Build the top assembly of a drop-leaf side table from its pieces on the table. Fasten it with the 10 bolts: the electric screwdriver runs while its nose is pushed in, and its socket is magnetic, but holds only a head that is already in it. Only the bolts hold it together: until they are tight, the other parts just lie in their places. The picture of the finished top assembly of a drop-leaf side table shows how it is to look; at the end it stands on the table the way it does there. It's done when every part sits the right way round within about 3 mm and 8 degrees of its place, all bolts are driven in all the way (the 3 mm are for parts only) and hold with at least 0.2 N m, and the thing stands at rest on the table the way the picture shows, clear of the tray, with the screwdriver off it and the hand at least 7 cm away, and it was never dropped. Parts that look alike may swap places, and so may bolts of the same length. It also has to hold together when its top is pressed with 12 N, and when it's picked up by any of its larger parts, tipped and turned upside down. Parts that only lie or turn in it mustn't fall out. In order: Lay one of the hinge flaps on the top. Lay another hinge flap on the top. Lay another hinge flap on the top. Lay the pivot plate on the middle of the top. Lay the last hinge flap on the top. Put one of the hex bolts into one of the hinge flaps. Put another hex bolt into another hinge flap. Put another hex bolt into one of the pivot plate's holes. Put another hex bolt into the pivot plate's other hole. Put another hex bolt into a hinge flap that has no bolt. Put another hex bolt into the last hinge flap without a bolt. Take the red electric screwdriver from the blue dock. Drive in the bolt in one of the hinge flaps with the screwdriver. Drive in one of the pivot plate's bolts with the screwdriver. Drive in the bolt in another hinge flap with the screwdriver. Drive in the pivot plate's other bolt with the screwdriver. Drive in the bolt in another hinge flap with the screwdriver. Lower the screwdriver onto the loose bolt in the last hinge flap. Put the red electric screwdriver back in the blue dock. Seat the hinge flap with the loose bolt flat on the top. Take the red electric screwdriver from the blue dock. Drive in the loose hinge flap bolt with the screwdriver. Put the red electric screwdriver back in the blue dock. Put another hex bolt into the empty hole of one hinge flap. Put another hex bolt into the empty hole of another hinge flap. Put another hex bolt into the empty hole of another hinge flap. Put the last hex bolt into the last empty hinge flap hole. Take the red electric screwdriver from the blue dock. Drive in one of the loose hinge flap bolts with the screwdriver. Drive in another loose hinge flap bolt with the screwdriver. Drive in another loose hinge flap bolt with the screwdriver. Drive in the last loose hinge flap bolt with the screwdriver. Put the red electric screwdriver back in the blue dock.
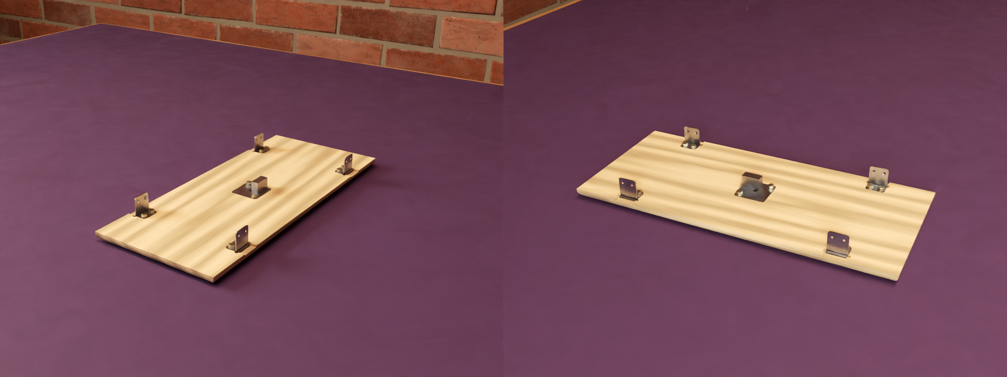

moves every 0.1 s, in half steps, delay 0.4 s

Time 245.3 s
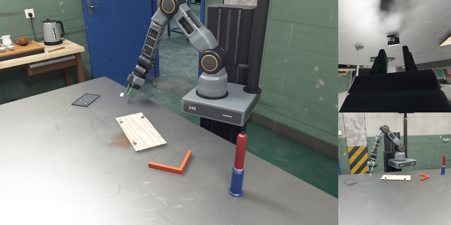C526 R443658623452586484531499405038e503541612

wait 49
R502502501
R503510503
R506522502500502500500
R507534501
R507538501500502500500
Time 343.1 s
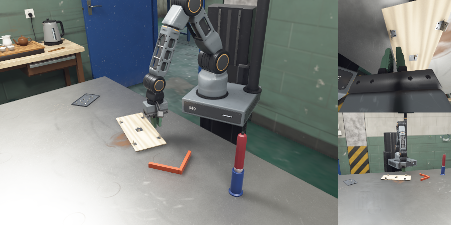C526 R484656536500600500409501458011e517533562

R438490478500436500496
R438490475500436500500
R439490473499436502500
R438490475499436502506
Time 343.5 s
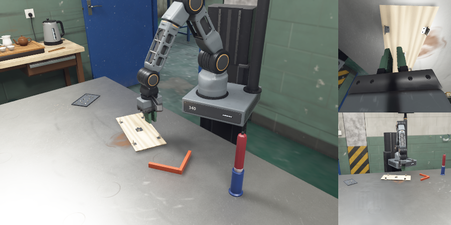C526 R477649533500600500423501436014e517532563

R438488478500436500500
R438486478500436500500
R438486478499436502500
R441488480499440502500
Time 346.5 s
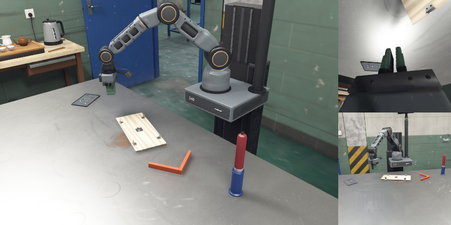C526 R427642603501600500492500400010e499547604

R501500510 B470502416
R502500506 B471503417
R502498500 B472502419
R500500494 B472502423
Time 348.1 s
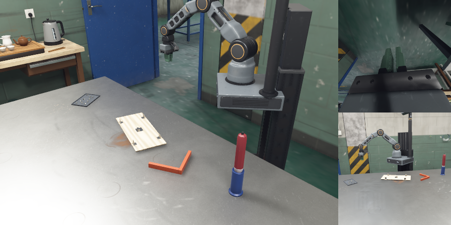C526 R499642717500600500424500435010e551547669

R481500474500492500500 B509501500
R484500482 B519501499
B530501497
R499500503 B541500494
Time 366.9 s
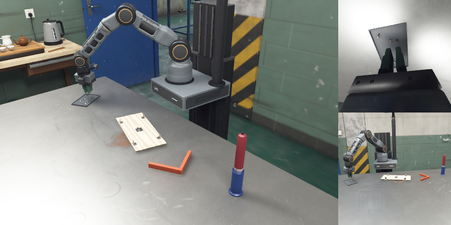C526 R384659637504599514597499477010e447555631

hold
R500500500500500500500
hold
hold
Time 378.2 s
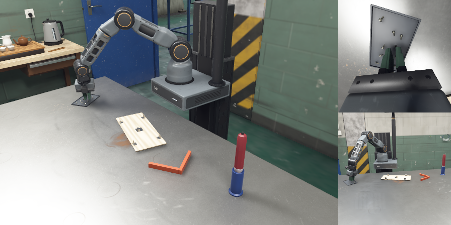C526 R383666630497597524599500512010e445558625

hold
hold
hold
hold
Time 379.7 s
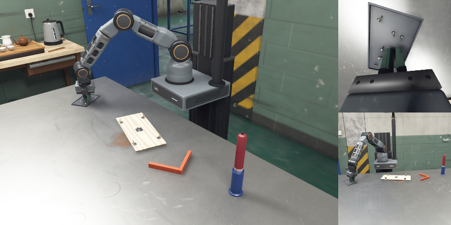C526 R383669630497597524599500512010e444560625

hold
hold
R500500500
hold
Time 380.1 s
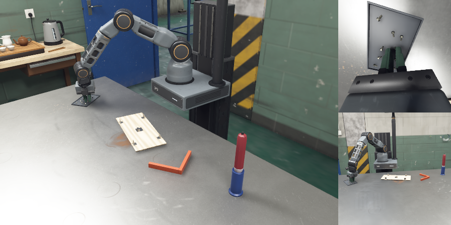C526 R383669630497597524599500512010e444560625

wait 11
R500500500500500500497
R498500499
hold
hold
hold
hold
R500500500500500500496
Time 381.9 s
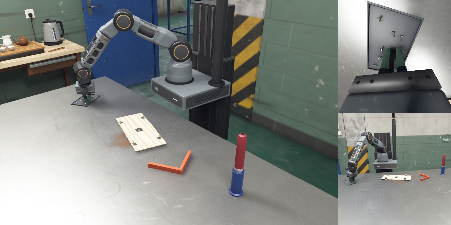C526 R383669630497597524599500512007e444560625

hold
hold
R500500500500500500509
hold
hold
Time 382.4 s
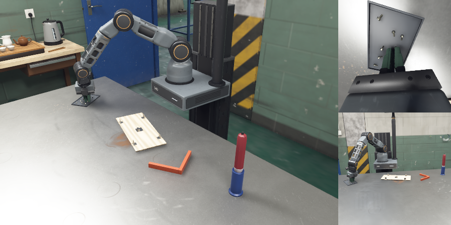C526 R383669630497597524599500512006e444560625

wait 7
R502492501
R505482499
R518474485500494500500
R531470467501490498500
R548476449503486499500
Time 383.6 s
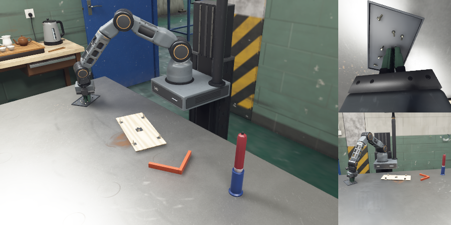C526 R383669630497597524599500512007e444560625

R561484436503482499500
R568488428502480501500
R570488428502480501500
R571490430503480499500
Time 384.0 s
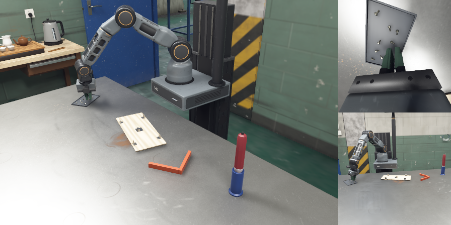C526 R388663625496597524599499517007e449553622

R570492432503480499500
R570494437503480499500
R570494437502480501500
R569494434502480501500
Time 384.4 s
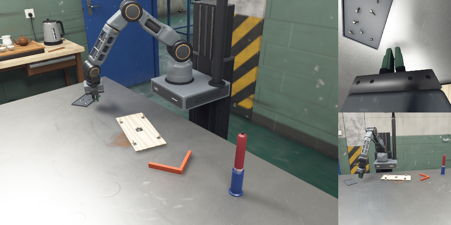C526 R402661610492596525595500532007e458545613

R570494432502480501500
R570494432503480499500
R567494433502480501500
R569494429502480501500
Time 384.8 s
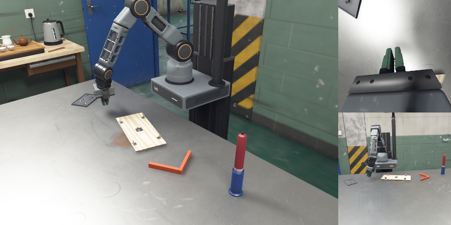C526 R415659598488596526590500544007e464541608

R570494428500478500500
R569492427500478500500
R565492429502480501500
R566492427502480501500
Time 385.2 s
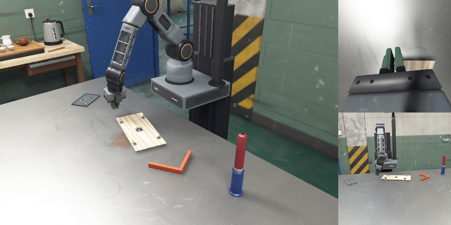C526 R430658583483595526582500557007e474539600

R569494427502480501500
R572494429502480501500
R572494433502480501500
R571492430502480501500
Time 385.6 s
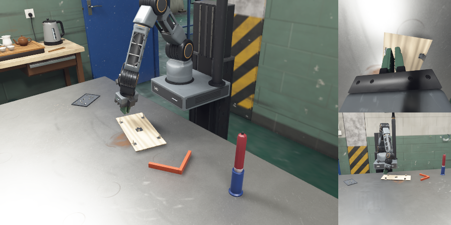C526 R447656566477594523571500571007e486537592

R571492426502480501500
R571494426502480501500
R571494430502480501500
R572492433499480502500
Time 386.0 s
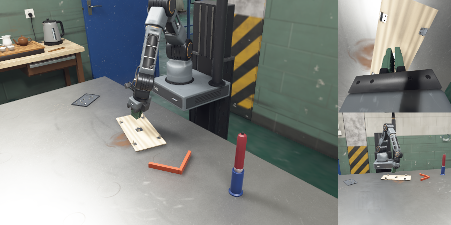C526 R463654551472594521559499581007e495539586

R572494436499480502500
R569494434501480503500
R566494432502480501500
R564494431502480501500
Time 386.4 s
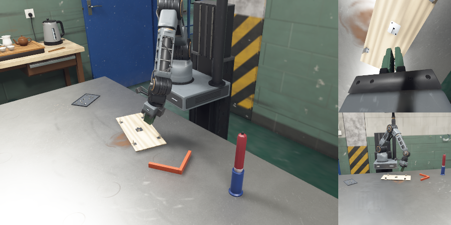C526 R478653535468593518546499589007e504542580

R565492429499478502500
R568494428499478502500
R569496429501480503500
R569494429501480503500
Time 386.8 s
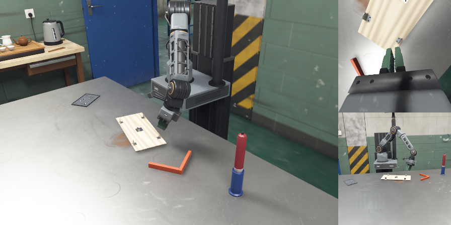C526 R493651520464592514532499595007e512547574

R568490431499480502500
R563490437499482502500
R558492441499482502500
R541496457499488502500
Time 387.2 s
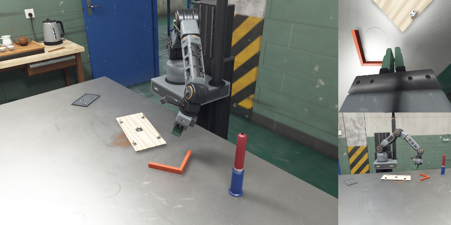C526 R506650507461592509519499598007e518553570

R525498473499492502500
R510500487
hold
hold
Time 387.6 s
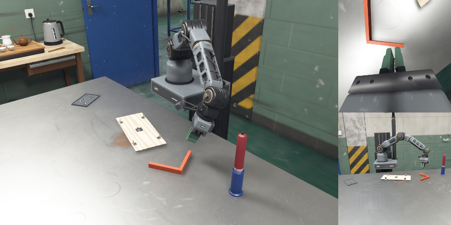C526 R521648491458591503504499600007e527565564

hold
hold
hold
hold
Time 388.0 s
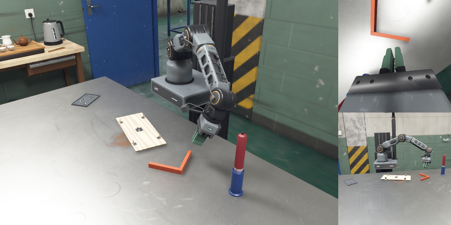C526 R523648489458591501502499600007e527567564

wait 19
R497502501500500507500
R494504503501500519500
R488508509500500535500
R483510513500500551500
R481514517502500564500
R481514517502500571500
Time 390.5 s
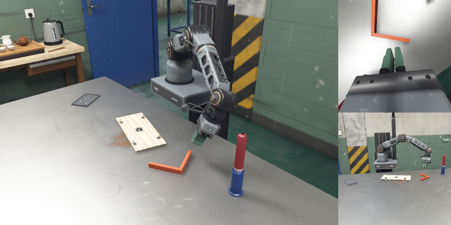C526 R523649489452588502502499600007e529568563

R483516518501500573500
R483516518500500572500
R486524515501500566500
R492530514502500552500
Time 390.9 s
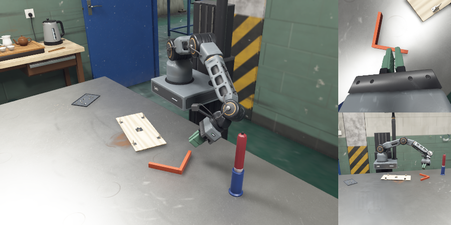C526 R519651492419559502502499600007e536579561

R494528510501500531500
R497520505500500512500
R499510502
hold
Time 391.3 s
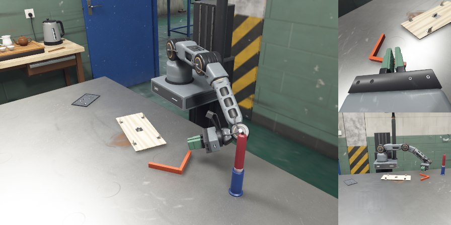C526 R516656496401516502502499600007e540600560

hold
hold
hold
hold
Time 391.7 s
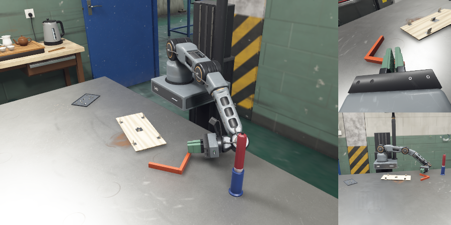C526 R516658496401511502502500600007e540605560

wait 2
R500502500
hold
R501504498
R500504500
R499506502
R500504500
R500506500
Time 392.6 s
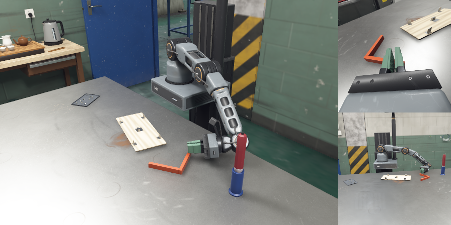C526 R516659496401511502502499600007e540606560

R500498500
hold
hold
hold
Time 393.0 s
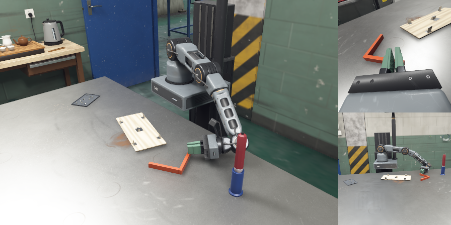C526 R516660496401511503502499600007e540607560

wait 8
R500500500500500500514
hold
hold
hold
hold
hold
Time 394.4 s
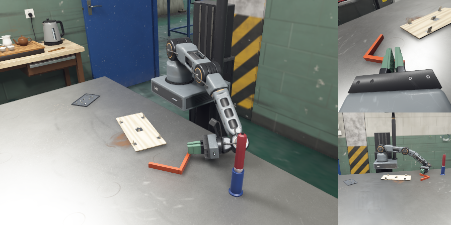C526 R516660496401511502502499600007e540606560

R498500499499500497500
R497500501499502490500
R496500500499502478500
R496500500499504462500
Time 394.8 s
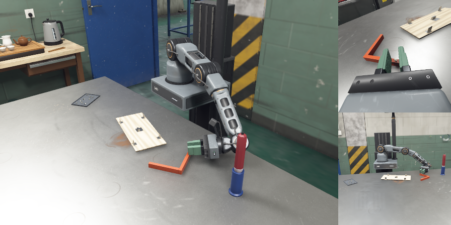C526 R516660496401511502502499600021e540606560

R496500500498506448500
R496502502497510438500
R496504502495516434500
R496502502491522432500
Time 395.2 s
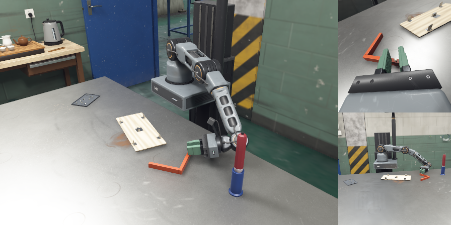C526 R515660496403523503503500600021e539598560

R496502502489526436500
R495502504485528438500
R497504505484532440500
R497504505481536442500
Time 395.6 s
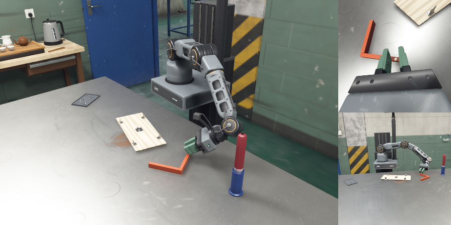C526 R514661496423563510513499599021e532580560

R497506505479536448500
R499508506478536455500
R500508504478532462500
R500506504483524474500
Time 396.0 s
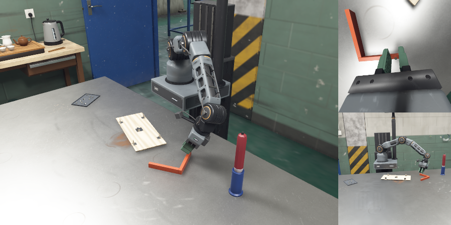C526 R514662497463592514535500594021e521568562

R499502502490514485500
R500500500497506494500
R500500500
hold
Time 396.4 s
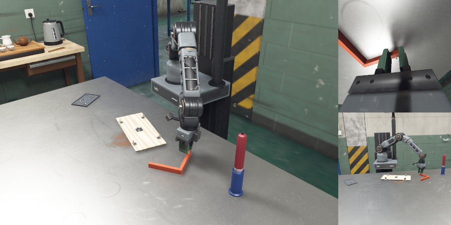C526 R513663499496600503557500582021e513561565

hold
hold
hold
hold
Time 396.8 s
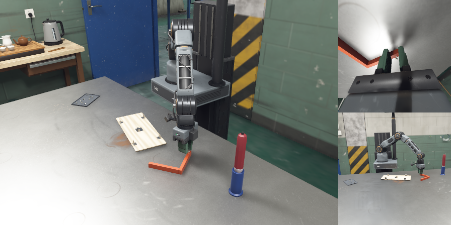C526 R513664499500600501560499580021e512560565

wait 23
R499502502
R499504502
R500506500
R500506500
R500506500
R500506500
R500506500
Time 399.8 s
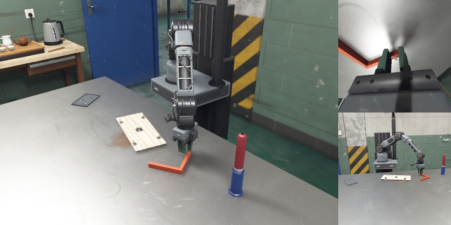C526 R513665499500600501560499580021e512561565

R500506500
R500506500
R500500500
hold
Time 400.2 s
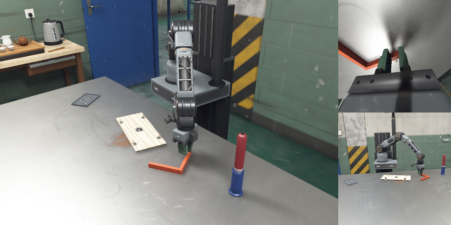C526 R513666499500600501560499580021e512562564

hold
hold
hold
hold
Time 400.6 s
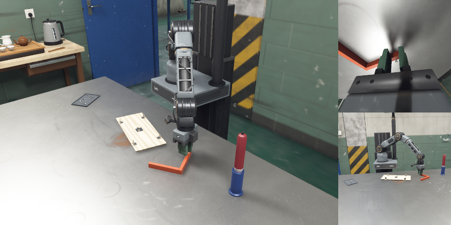C526 R513666499500600501560499580021e512562564

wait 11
R500498500
R500496500
R502490501
R503488502
R503490502
R502494501
hold
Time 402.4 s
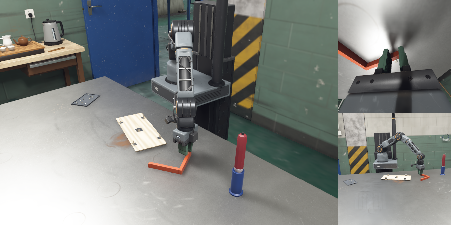C526 R513666499500600501560499580021e512562564

hold
R500500500500500500496
hold
hold
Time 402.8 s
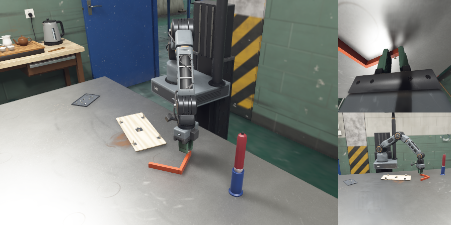C526 R514664499500600501560499580021e513560565

hold
R500500500500500500496
hold
R500500500500500500497
hold
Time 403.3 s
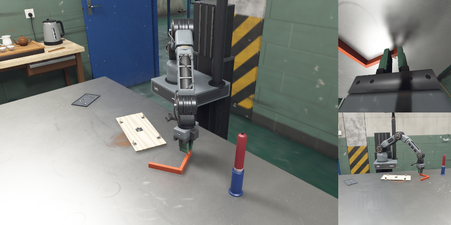C526 R514664499500600501560499580017e513560565

R500500500500500500497
hold
hold
hold
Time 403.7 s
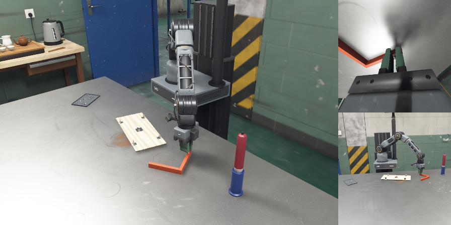C526 R514664499500600501560499580009e513560565

R500498500500500500497
hold
hold
R499500502500500500506
hold
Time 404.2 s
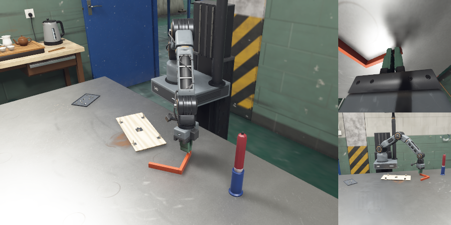C526 R514664499500600501560499580005e513560565

hold
hold
hold
hold
hold
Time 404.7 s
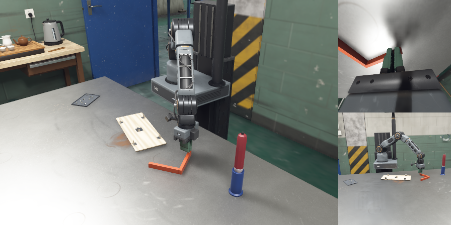C526 R514663499500600501560499580005e513560565

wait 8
R498496499
R497488501
R489480510498508499500
R468480530500528500500
R448484546500548500500
R437490560500560500500
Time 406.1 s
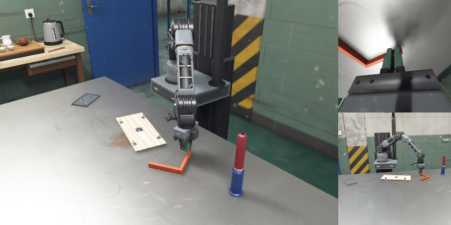C526 R514662499500600501560499580005e513559565

R431494566500564500500
R425496565500566500500
R420498562502566501500
R420498562502566501500
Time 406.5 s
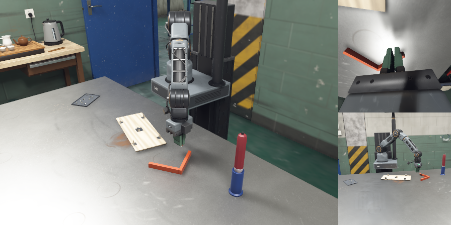C526 R504659508500600500582500557005e508552571

R422498561500566500500
R428500564500568500500
R431500566502566501500
R427498569502566501500
